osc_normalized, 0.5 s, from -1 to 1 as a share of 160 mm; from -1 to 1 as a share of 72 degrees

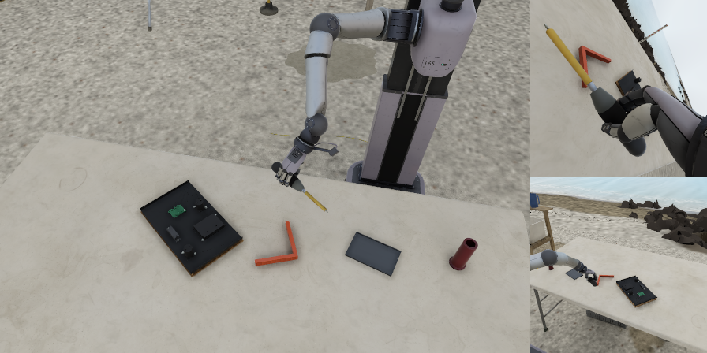R 552 -413 122, -7 -12 -99, 87 -50 0, 27, tips 14 19 104, 18 60 105, 3 58 106, -10 59 102. Base. Camera 1402 -296 1125, -64 -15 -76, -21 98 -1

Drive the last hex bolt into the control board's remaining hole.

[-0.004, 0.021, 0.124, -0.380, 0.123, 0.291, 0.69, -0.006, 0.000, 0.000, 0.000, 0.000, 0.000, 0.000, 0.000, 0.000, 0.000, 0.000, 0.000, 0.000, 0.000, 0.000]
